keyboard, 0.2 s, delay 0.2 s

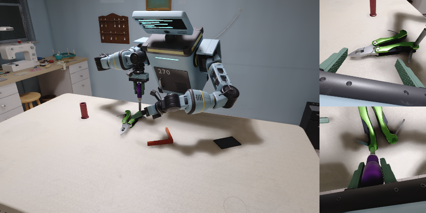R -124 435 1198, 0 100 -1, -94 0 33, 34. L -101 492 1006, -79 49 37, 53 22 82, 110. Base. Camera 601, 0 40 91, 100 0 0

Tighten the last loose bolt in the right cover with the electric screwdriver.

R> f1 x34
